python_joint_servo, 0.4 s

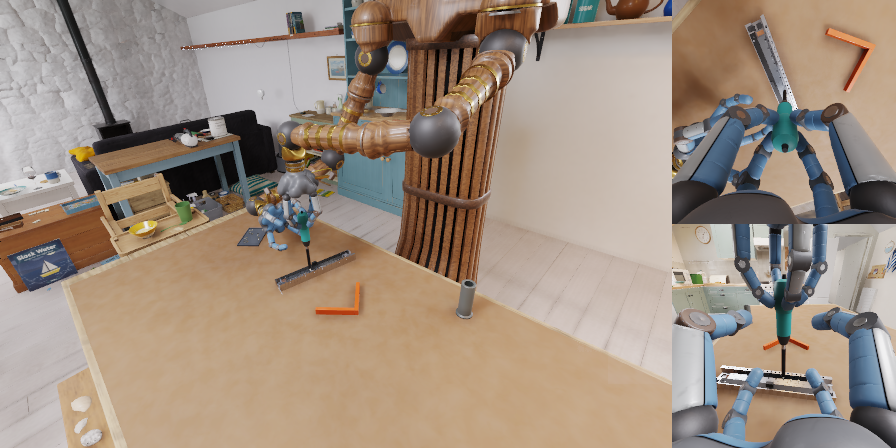R joints 75 23 -74 73 112 -92 36, 592 -198 159, 9 100 0, 70 -6 -71, 117, tips 0 -72 179, 65 0 179, 0 65 179, -63 0 179. L joints 12 75 -95 94 74 -86 4, 599 -118 226, -1 -1 -100, -19 98 0, 29, tips 0 25 178, 23 0 178, -1 -24 178, -26 1 178. Torso joints 454. Base. Camera 1161 658 737, -59 -65 -49, -71 70 -7
right.servo_j([1.315, 0.408, -1.286, 1.279, 1.961, -1.600, 0.623])
right.gripper.move(0.117)
right.move_thumb(0.000, -0.072, 0.179)
right.move_index(0.065, 0.000, 0.179)
right.move_middle(0.000, 0.065, 0.179)
right.move_ring(-0.063, 0.000, 0.179)
left.servo_j([0.209, 1.303, -1.659, 1.647, 1.300, -1.501, 0.076])
left.gripper.move(0.029)
left.move_thumb(0.000, 0.025, 0.178)
left.move_index(0.023, 0.000, 0.178)
left.move_middle(-0.001, -0.024, 0.178)
left.move_ring(-0.026, 0.001, 0.178)
torso.move(0.454)
base.move(0.000, 0.000, 0.000)

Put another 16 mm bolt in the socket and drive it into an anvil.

right.servo_j([1.310, 0.386, -1.297, 1.300, 1.946, -1.572, 0.632])
right.gripper.move(0.084)
right.move_thumb(0.000, -0.053, 0.179)
right.move_index(0.051, 0.000, 0.179)
right.move_middle(0.000, 0.047, 0.179)
right.move_ring(-0.051, 0.000, 0.179)
left.servo_j([0.209, 1.303, -1.659, 1.648, 1.300, -1.502, 0.076])
left.gripper.move(0.014)
left.move_thumb(-0.004, -0.007, 0.157)
left.move_index(-0.014, 0.003, 0.152)
left.move_middle(0.001, 0.019, 0.146)
left.move_ring(0.016, 0.001, 0.149)
